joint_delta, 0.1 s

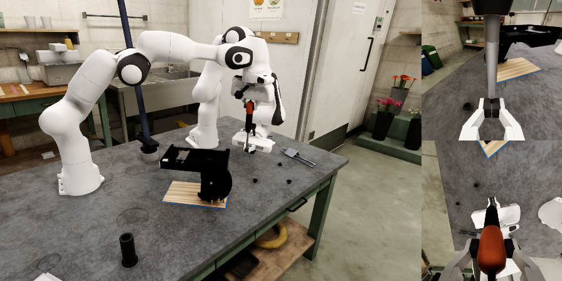R joints 52 41 13 57 -9 83 -34, 440 284 342, 0 -1 -100, -99 -13 0, 34. L joints -28 18 8 153 88 79 9, 437 293 127, 34 -93 -15, -94 -34 0, 2. Camera 1133 -550 649, -69 60 -41, 65 76 2

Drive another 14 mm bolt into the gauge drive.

R501500499498499502500466 L500500500500500500500498
